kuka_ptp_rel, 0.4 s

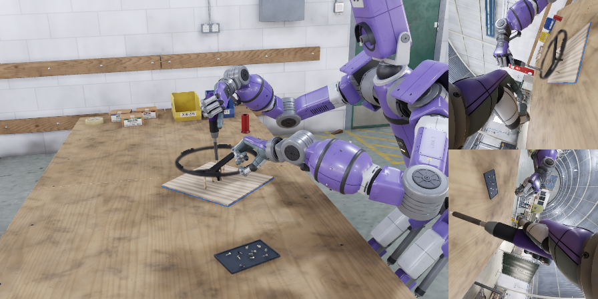R joints 87 33 -27 94 76 -59 -91, 676 -107 307, 90 18 -40, -19 98 1, 0, tips 65 96 79, 21 41 88, 5 34 79, -11 29 67. L joints 77 53 -45 111 78 -32 -47, 590 104 202, 69 -24 -69, -11 90 -43, 3, tips 17 -34 106, 18 -61 108, 7 -43 74, -10 -40 66. Torso joints 361. Base. Camera 765 1236 646, -12 -94 -32, -99 14 -4

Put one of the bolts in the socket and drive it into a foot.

R: PTP_REL {A1 -5.07, A2 1.86, A3 0.95, A4 2.15, A5 0.18, A6 2.90, A7 -3.30}
R: SET_middle({middle_x -0.1, middle_y -0.4, middle_z -1.3})
R: SET_ring({ring_x 0.4, ring_y -0.6, ring_z -1.0})
L: PTP_REL {A1 -1.67, A2 5.00, A3 6.30, A4 -1.85, A5 -4.85, A6 -6.86, A7 30.52}
L: GRIP(3.1)
